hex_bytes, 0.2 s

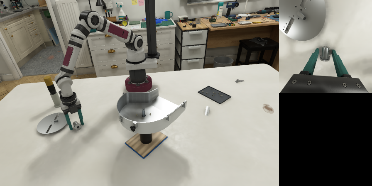R -364 597 652, -5 100 -4, 80 6 59, 44. Camera 613, -5 56 83, 100 9 0

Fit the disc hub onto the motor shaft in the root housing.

8007FE7E0800800800724
